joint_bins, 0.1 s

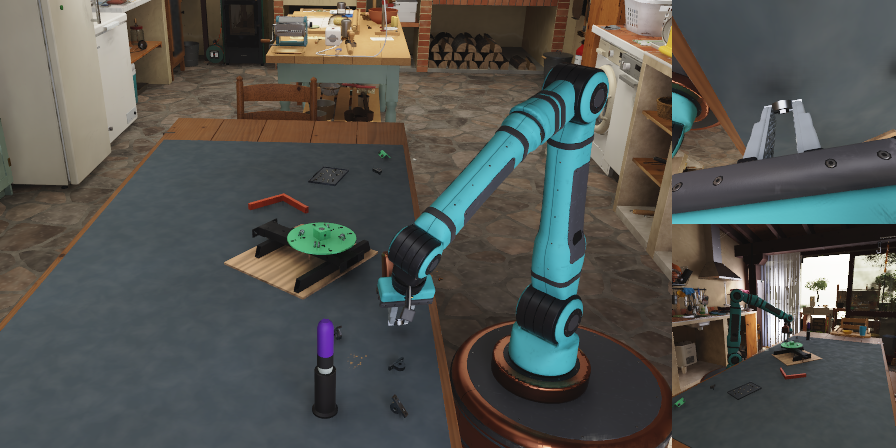R joints -45 0 119 -20 75 130, 469 305 38, 9 -38 -92, 97 23 0, 21. Base. Camera 526 1553 846, 6 -90 -43, -100 -7 1

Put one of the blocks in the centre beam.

138 124 132 151 117 109 28 128 128 128
